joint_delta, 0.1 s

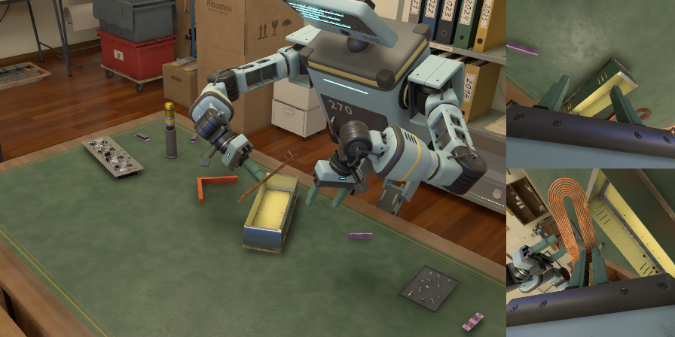R joints 111 19 -81 66 -51 61 40, 597 44 163, -14 82 -55, -19 -57 -80, 7. L joints 101 45 -54 93 88 -96 -77, 567 241 164, 6 -32 -94, 86 -46 21, 66. Torso joints 355. Base. Camera 1554 954 918, -63 -61 -48, -71 71 2

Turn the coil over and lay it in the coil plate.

R558483435532410513506493 L500500500499500500500500
